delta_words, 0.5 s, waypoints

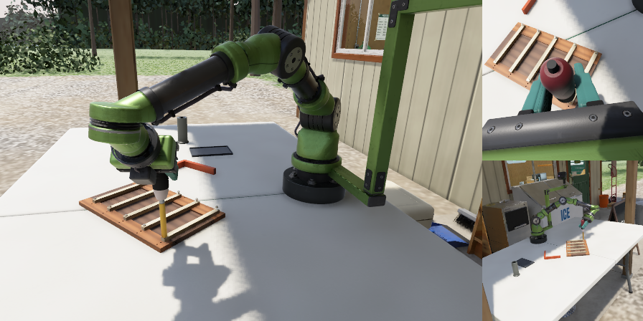R -144 231 593, 6 61 79, 100 -3 -6, 34. Camera 382, 1 33 94, 100 -2 0

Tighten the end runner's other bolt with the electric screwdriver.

R right 1 up 1 tipaway 0 close 9
